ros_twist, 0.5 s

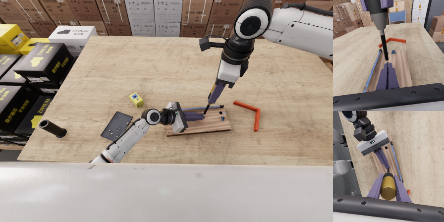R 446 -172 208, 1 0 -100, 94 -33 1, 34. L 443 -160 47, 25 -87 -43, -96 -28 0, 2. Base. Camera 139 1 599, 52 1 -86, 1 -100 0

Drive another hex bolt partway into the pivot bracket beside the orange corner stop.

right_twist: {linear: {x: 0.000, y: 0.001, z: 0.004}, angular: {x: 0.00, y: 0.01, z: -1.62}}
right_gripper: {position: 0.024}
left_twist: {linear: {x: 0.000, y: 0.000, z: 0.000}, angular: {x: 0.00, y: 0.00, z: 0.00}}
left_gripper: {position: 0.003}
cmd_vel: {linear: {x: 0.000, y: 0.000}, angular: {z: 0.000}}
